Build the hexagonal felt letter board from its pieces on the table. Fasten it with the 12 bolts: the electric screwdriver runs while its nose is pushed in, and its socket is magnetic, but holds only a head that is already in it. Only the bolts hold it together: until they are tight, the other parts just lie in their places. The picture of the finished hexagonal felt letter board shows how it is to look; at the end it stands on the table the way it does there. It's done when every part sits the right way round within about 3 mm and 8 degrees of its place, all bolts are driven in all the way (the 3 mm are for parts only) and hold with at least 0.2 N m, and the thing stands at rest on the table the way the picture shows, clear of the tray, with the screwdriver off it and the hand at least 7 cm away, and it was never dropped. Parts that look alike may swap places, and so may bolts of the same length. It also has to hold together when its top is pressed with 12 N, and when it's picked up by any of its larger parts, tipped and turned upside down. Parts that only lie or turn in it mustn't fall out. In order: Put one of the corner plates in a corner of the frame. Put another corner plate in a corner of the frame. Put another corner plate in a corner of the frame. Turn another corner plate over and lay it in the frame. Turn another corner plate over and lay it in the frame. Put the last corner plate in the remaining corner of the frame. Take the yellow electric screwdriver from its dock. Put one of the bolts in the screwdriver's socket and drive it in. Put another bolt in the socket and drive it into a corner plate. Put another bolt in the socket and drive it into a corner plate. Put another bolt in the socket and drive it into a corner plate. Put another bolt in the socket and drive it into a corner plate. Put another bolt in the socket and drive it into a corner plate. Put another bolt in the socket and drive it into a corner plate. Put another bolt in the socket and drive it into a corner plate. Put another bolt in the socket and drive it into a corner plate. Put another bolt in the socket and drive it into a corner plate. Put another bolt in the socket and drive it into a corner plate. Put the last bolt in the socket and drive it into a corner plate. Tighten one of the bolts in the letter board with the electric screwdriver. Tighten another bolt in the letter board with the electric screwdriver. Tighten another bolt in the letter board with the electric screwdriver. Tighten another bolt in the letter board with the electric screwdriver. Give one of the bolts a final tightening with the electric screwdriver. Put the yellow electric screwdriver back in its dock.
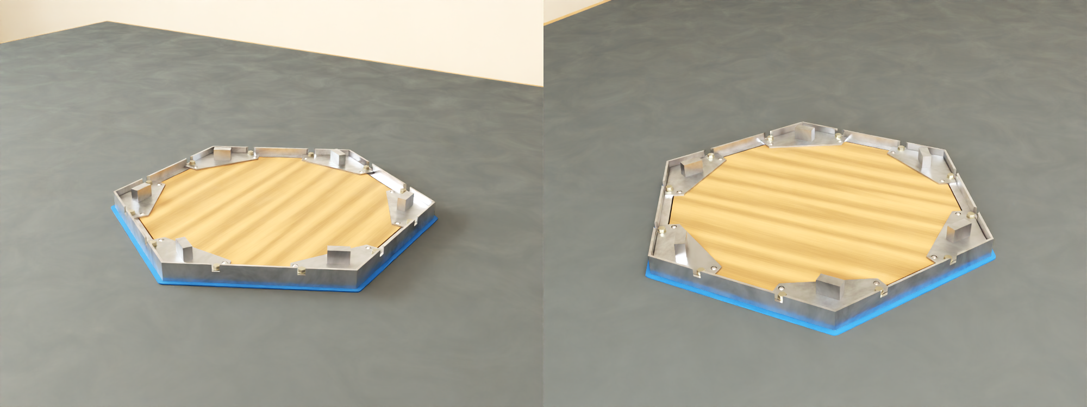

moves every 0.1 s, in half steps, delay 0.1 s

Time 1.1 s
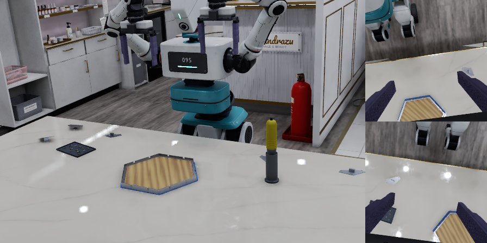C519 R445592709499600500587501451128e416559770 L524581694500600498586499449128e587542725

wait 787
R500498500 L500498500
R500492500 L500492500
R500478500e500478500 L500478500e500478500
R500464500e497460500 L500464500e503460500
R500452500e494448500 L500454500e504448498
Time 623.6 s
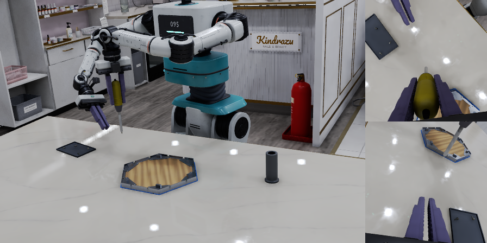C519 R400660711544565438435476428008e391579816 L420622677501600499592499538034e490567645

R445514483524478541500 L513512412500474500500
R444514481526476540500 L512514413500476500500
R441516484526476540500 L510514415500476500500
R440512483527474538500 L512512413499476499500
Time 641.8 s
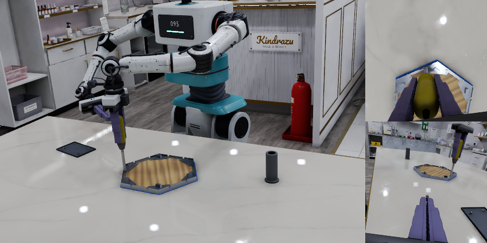C519 R404656728557523421419500442001e397584823 L427640624502600500525500597034e505574634

L499500501500546500500
L499500501500576500500
L500500500501598501500
L500500500501606501500e501490496
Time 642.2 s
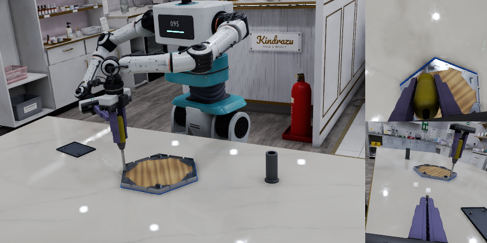C519 R404656728556523421419500442001e397584823 L427640626502600499556500583034e505574634

L500500500500608500500
L500500500500608500500
L501500501500608500500
L501500501501608501500e503492497
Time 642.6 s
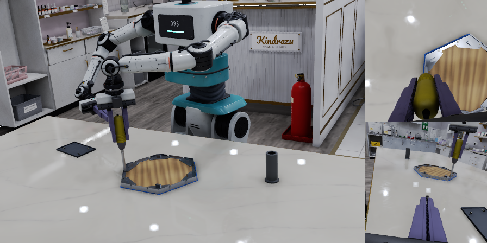C519 R404656728557523421419500442001e397584823 L427640629501600498599499516034e505572634

L500502500501608501500
L500502500500608500500
L499500501500610500500
L500500500500610500500e501494496
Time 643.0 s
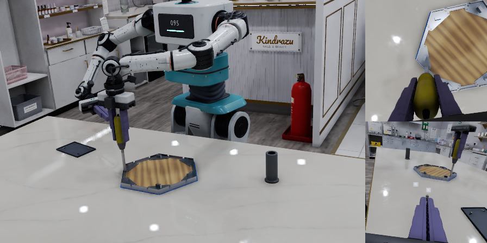C519 R404656728557523421419500442001e397584823 L430640631500600498579499439034e506571633

R500500500e494496500 L500500500501608501500
L500500500501608501500
L499500501500608500500
L499500501500608500500
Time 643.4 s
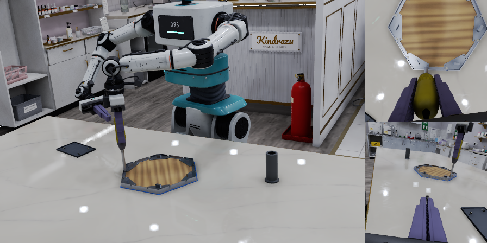C519 R404656728556523421419500442001e396583823 L433640631499600499508499400034e506570633

L499500501501608501500e500494500
L499500499501608501500
L497502500501608501500
L499500501501610501500
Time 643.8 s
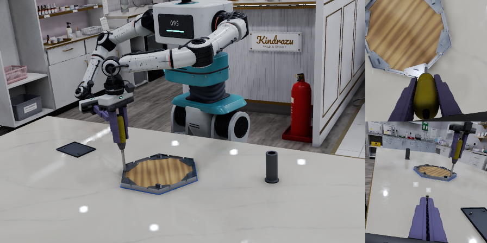C519 R404656728557523421419500442001e396583822 L435640628499600500433499426034e506569633

L499500501501610501500e500494497
L499500501501608501500
L497500500501608501500
L497500500501608501500
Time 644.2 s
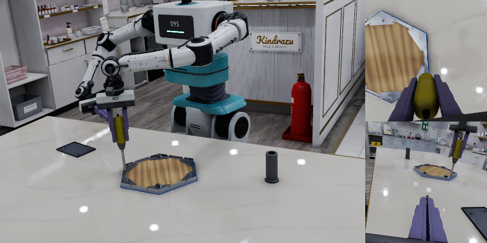C519 R404656728557523421419500442001e396583823 L434640625500600501400500499034e505569633

L497500500501608501500e500494500
L499500501501608501500
L499500501501606501500
L499500501501586501500
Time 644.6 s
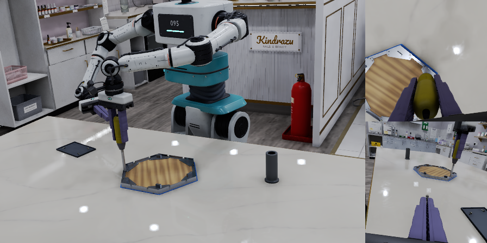C519 R404656728557523421419500442001e396583822 L431640623501600501431500573034e505568633

L499500501501562501500
L499500501501532501500
L499500501501510501500
hold
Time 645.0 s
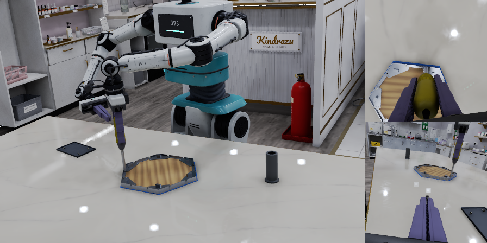C519 R404656728557523421419500442001e396583822 L429640623502600500473500596034e505568633

hold
hold
L500506500
L499514501
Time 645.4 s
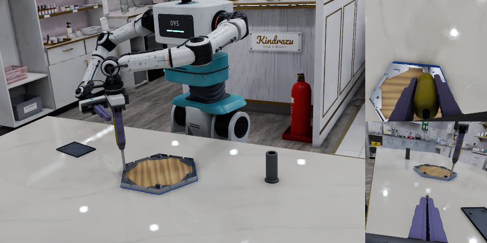C519 R404656728557523421419500442001e396583822 L429640623502600500474500596034e505568633

L499514501
L499500501
L500492500
hold
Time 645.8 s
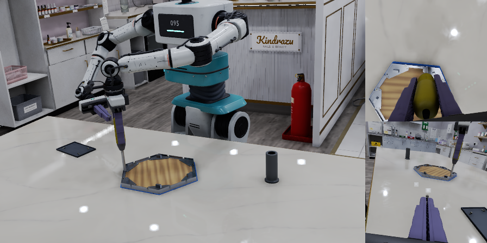C519 R404656728556523421419500442001e396583822 L429641623502600500473500596034e505568633

hold
hold
hold
hold
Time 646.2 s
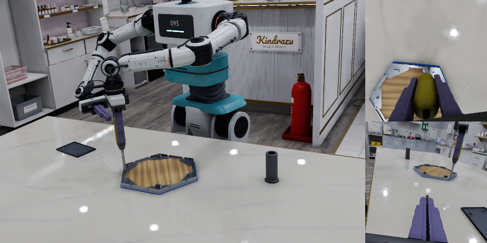C519 R404656728557523421419500442001e396583822 L429640623502600501473500596034e505568633

L499498501500482500500e499494499
L499500501500458500500
L500500500501430501500
L500500500501406501500
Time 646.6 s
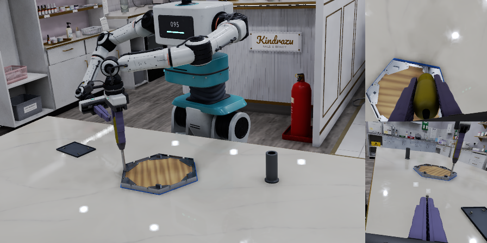C519 R404656728556523421419500442001e396584823 L430640623502600501459500591034e505568633

L500500500501394501500e501500499
L500502503500392500500
L500502503501392501500
L501502501501392501500
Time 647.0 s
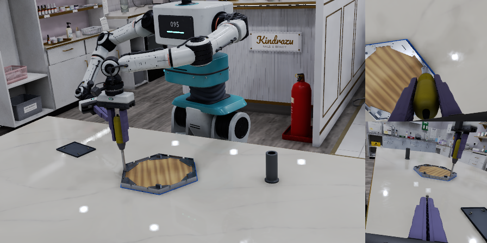C519 R404656728556523421419500442001e396583823 L433640624501600501407500538034e505568633

L500500500501392501500e503502500
L500500500501392501500
L499500501501392501500
L499502501501392501500e501502499
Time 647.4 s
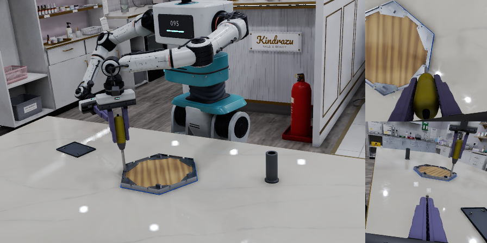C519 R404656728557523421419500442001e396583822 L435640626499600501409500458034e506569633

L499500501501392501500
L499500501501392501500
L499500501501392501500
L499500501501392501500e501502499
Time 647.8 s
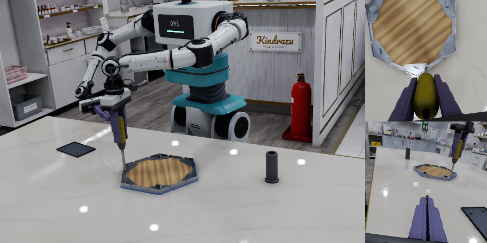C519 R404656728557523421419500442001e396583823 L434640630499600500468499405034e505570633

L499500501501392501500
L499502501500392503500
L499502501500392503500
L499502501501392501500e499502501
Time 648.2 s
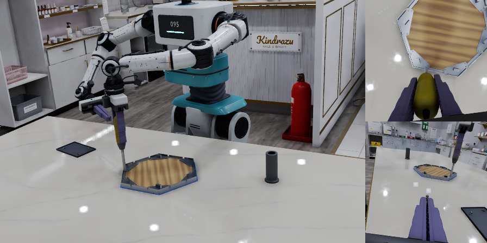C519 R404656728556523421419500442001e396583823 L431640631499600498548499412034e506571633

L497502500501392501500
L497500500500392500500
L497500500501392501500
L499500499500392503500e503504497
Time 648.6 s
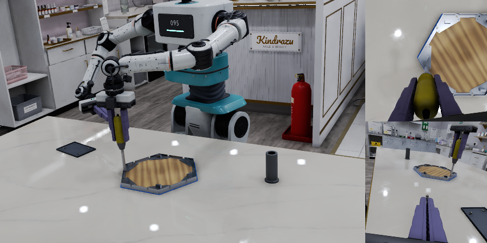C519 R404656728557523421419500442001e396583822 L428640631501600498597499475034e505572634

L500500500500392503500
L500500500501392501500
L497500500500390500500e499504501
L499500501500392500500
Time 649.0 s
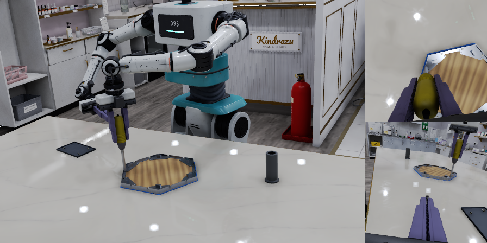C519 R404656728556523421419500442001e396583823 L426640627501600499584500554034e505573634

L499500501500410500500
L500500500501434501500
L500500500501462501500
hold
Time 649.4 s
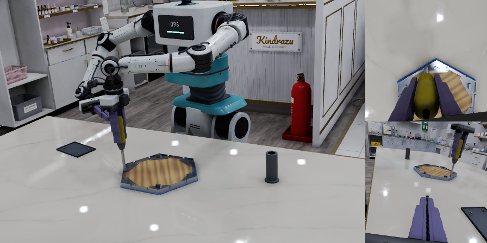C519 R404656728556523421419500442001e396583823 L427640625502600500532500595034e505574634

hold
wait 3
L499498501
L497496500
L497494500
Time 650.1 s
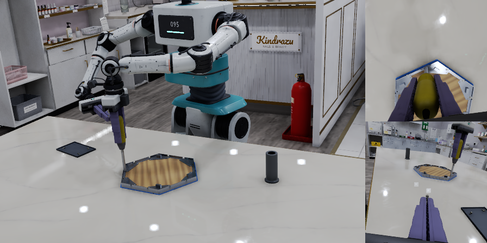C519 R404656728557523421419500442001e396583823 L427640625502600500527500596034e505575634

L499490501
L499488501
L499486501
L500490500
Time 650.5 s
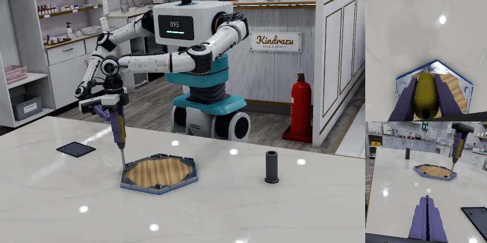C519 R404656728557523421419500442001e396583823 L427639625502600500527500596034e505574634

L501492499
hold
hold
hold
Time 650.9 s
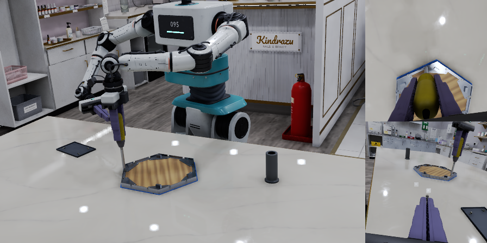C519 R404656728557523421419500442001e396583823 L427638625502600500527499596034e505574634

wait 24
R503500497 L500490500
R507502493 L501480501500504500500
R511502485 L499468513500512500500e500480497
R513502482 L497458530500518500500
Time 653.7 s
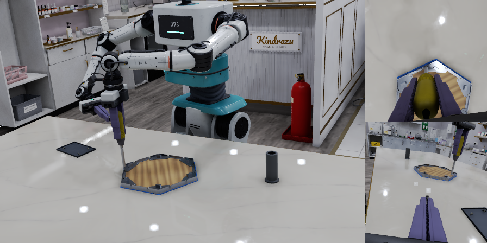C519 R405656727557523421419500442001e396584823 L427636625502600500529499596034e505573634

R517504478 L492458556500526500500
R521506471 L489466580500534500500
R524504465 L486470593500538500500
R525504464 L483474596500542500500
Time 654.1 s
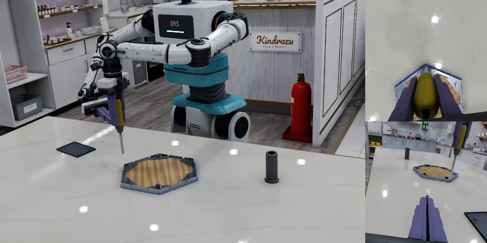C519 R409657721557523421419500442001e396585821 L425628639501600499549500587034e504570634

R527506462 L484478597501544499500e468488520
R528506461 L486480598501544499500
R528506463 L486480598500544500500
R525504466 L483478598501544501500
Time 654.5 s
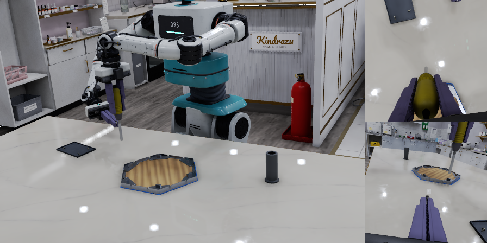C519 R415659713557523421419500442001e395589818 L421623662502600499575500566034e497568639

R520504472 L484478597501544501500
R516502477 L489478595500542500500
R512500481 L489480595500540500500e459484541
R509500487 L486484593500538500500
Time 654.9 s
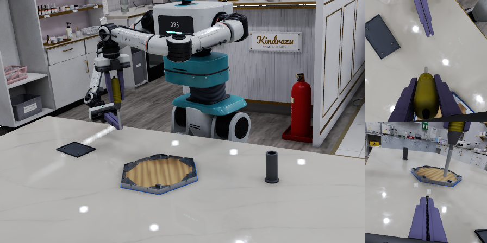C519 R419659707557523421419500442001e395592815 L418619685501600498592500538034e488566646

R505500494 L487492583501534499500
R503500497 L489502571501526501500
L492508553501518501500
R500500500 L497510533500512500500
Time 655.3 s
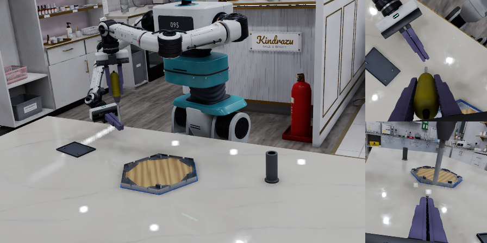C519 R420659705557523421419500442001e395593814 L416618703500600498599500516034e480564656

L499506516
hold
hold
hold
hold
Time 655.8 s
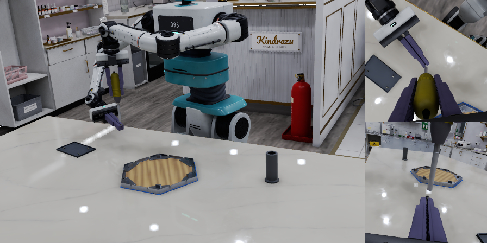C519 R420659705557523421419500442001e395593814 L416620706501600498599500513034e478565659

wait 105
L500502500
L500506503
L500508506
L500508506
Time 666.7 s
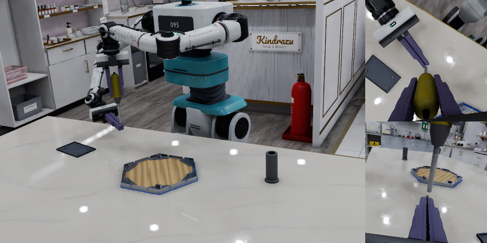C519 R420659705557523421419500442001e395593814 L416621706501600498599500513034e478565659

L502508504
L501510501
L500510500
L500510500
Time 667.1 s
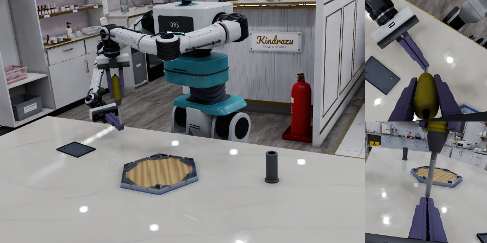C519 R420659705556523421419500442001e395593814 L416623707501600498599500513034e478567659

L500508500
L500508500
L501508499
L501508499
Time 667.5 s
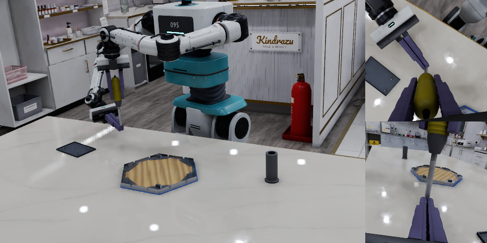C519 R420660705556524421419500442001e395593814 L416624707501600498599500513034e478568659

hold
hold
L500504500
R500494500 L500498500
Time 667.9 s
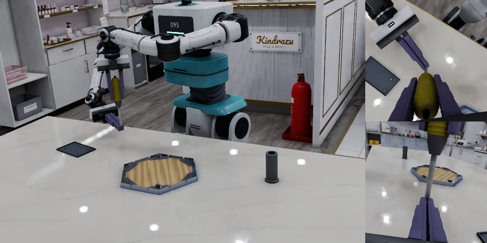C519 R420660705556524421419500442002e395593814 L416625707501600498599499513034e478568659

L500492500
L501492501
L500494500
hold
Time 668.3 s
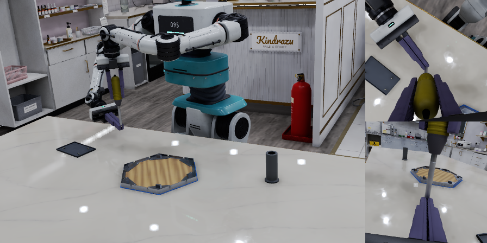C519 R420659705557523421419500442001e395593814 L416623707501600498599500513034e478567659

hold
hold
hold
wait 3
R500502500501500501514
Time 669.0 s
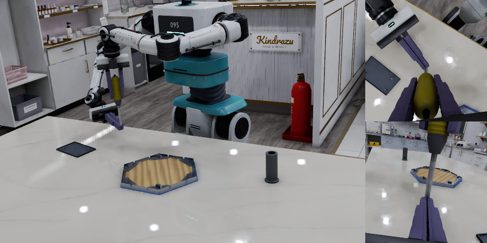C519 R420659705557523421419500442001e395593814 L416623707501600498599499513034e478567659

R500502500501500501508
hold
hold
hold
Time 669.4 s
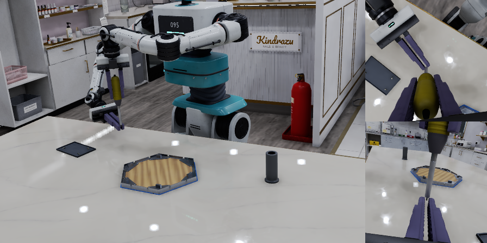C519 R420659705556524421419500442015e395593814 L416623707501600498599500513034e478567659

hold
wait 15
R500500503 L501496501
R495500509 L500488500500498500500
R488500516 L501480496500496500500
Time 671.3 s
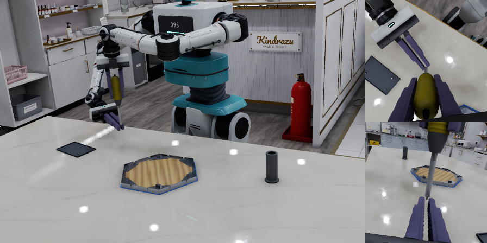C519 R420659705556524421419500442008e395593814 L416623707501600498599500513034e478567659

R479504529503500508500 L506476473500492500500e512484481
R469506537508500518500 L510478447500486500500
R460498531514500529500 L518492424500480500500
R454490518520498537500 L520508413500476500500
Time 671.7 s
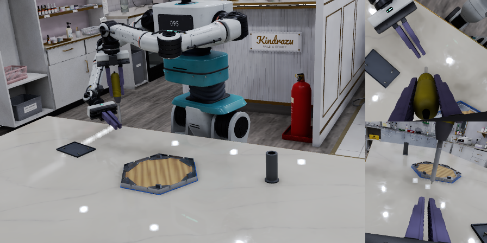C519 R415660711554530422419496442008e395588817 L417618701500600498598500519034e481564655

R443496497523496543500 L519510406500474500500
R437506480525496544500 L517508404500472500500
R435512476525494544500 L518508403500470500500e546500456
R437514477527492544500 L520506404500470500500
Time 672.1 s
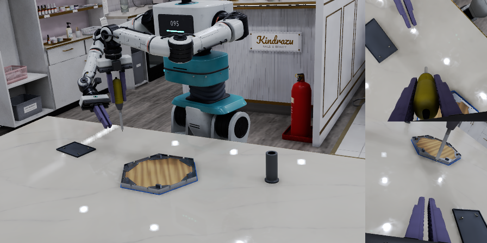C519 R403660712543557430423482438008e392577819 L421621680500600499593500538034e490567644

R438514479529492543500 L521504406499470499500
R438512481529490543500 L521506406499470499500
R437512483530488541500 L520508404500470500500
R437510480531488540500e476476426 L520508401500470500500
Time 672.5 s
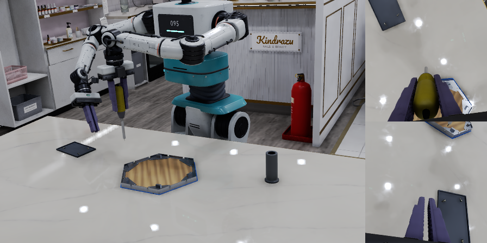C519 R388662708525581447436473429008e386572809 L425622658501600499581500558034e500567636

R437510480533488538500 L517506402500468500500e533496479
R434508480533488538500 L516504403497468500500
R433506482534486537500 L519504406497470500500
R434506483537484534500 L521510406500472500500
